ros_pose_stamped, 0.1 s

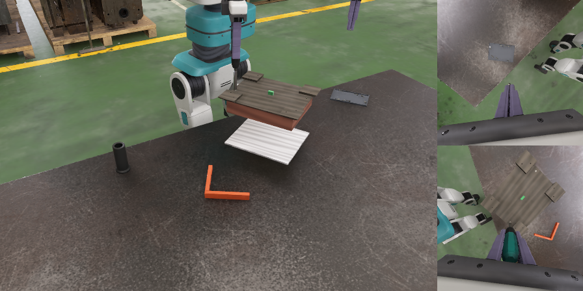R 391 -244 321, 0 0 -100, 80 -60 0, 27. L 400 390 262, -1 1 -100, -76 -65 0, 2. Base. Camera 1230 -1032 802, -61 52 -59, 65 76 0
right_pose: {position: {x: 0.3912, y: -0.2441, z: 0.3209}, orientation: {x: -0.894, y: -0.448, z: 0.000, w: 0.001}}
right_gripper: {position: 0.0268}
left_pose: {position: {x: 0.3997, y: 0.3901, z: 0.2616}, orientation: {x: -0.908, y: 0.419, z: 0.006, w: 0.003}}
left_gripper: {position: 0.0016}
base: {forward: 0.0000, left: 0.0000, turn_left: 0.000}

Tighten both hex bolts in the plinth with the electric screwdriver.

right_pose: {position: {x: 0.3927, y: -0.2439, z: 0.3234}, orientation: {x: -0.894, y: -0.449, z: -0.001, w: 0.000}}
right_gripper: {position: 0.0170}
left_pose: {position: {x: 0.3998, y: 0.3903, z: 0.2615}, orientation: {x: -0.908, y: 0.420, z: 0.005, w: 0.003}}
left_gripper: {position: 0.0001}
base: {forward: 0.0000, left: -0.0001, turn_left: 0.000}
